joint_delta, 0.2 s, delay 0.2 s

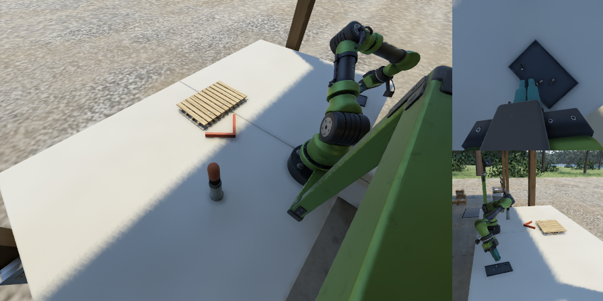R joints 57 66 -68 86 59 96 -142, 30 -528 807, 37 -19 -91, -45 -89 0, 6. Camera 29 445 1297, 40 -44 -80, -74 -67 0

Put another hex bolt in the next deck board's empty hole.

R374420510614432499384494
